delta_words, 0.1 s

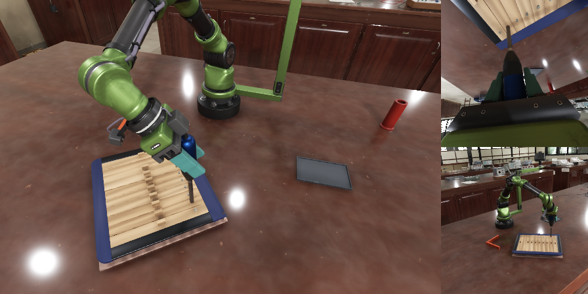R -42 341 343, 57 82 6, -9 -1 100, 40. Camera 508, 2 66 75, 100 -2 0

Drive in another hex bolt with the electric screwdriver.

R down 4 near 1 tipaway 0 close 10
